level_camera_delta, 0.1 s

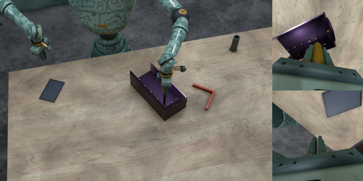R -580 1507 1330, 0 100 0, -40 0 -92, 7. L 106 1442 1046, 1 100 -1, 0 -1 -100, 30. Base. Camera 1621, -2 81 58, 100 3 0

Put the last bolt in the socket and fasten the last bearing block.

R500500500500500500501 L500501501500500501470
